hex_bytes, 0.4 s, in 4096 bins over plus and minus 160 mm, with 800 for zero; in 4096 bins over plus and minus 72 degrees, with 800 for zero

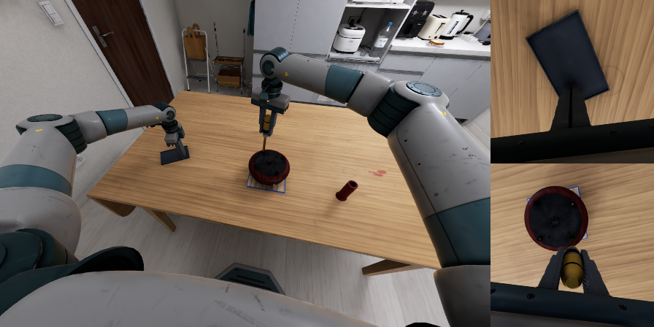R 88 451 536, 0 100 2, -85 -1 53, 29. L -339 662 599, 0 100 0, -6 0 100, 2. Base. Camera 1437, 0 78 63, 100 0 0

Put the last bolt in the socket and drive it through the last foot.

7FF7FA844800800800D91800800800800800800FFF800800800
